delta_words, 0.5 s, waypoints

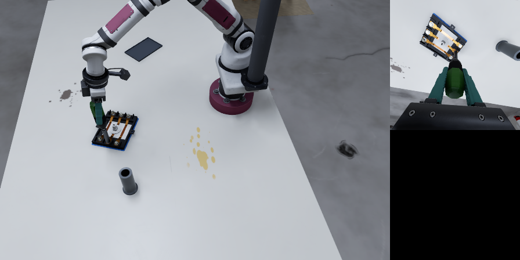R -298 747 645, -18 98 -7, 31 -1 -95, 34. Camera 1661, 0 78 62, 100 -1 0

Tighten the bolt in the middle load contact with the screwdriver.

R down 4 away 1 tipaway 0 close 34
